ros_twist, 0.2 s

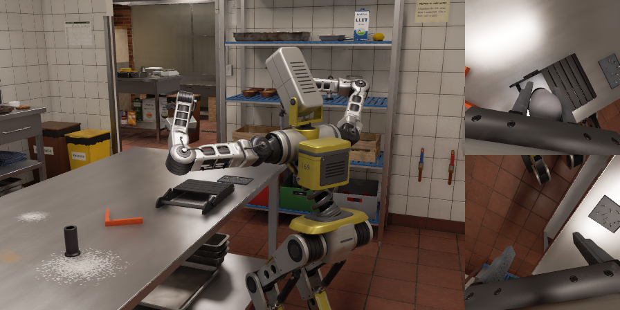R 371 -212 238, -1 0 -100, 20 98 0, 105. L 350 392 238, 42 -3 -91, -6 -100 0, 34. Base. Camera -1320 1183 653, 82 -52 -24, -53 -85 -1

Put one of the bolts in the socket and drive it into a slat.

right_twist: {linear: {x: -0.004, y: -0.006, z: 0.000}, angular: {x: 0.00, y: 0.00, z: 0.00}}
right_gripper: {position: 0.105}
left_twist: {linear: {x: 0.009, y: -0.004, z: 0.000}, angular: {x: 0.00, y: 0.00, z: 0.00}}
left_gripper: {position: 0.024}
cmd_vel: {linear: {x: 0.000, y: 0.000}, angular: {z: 0.62}}
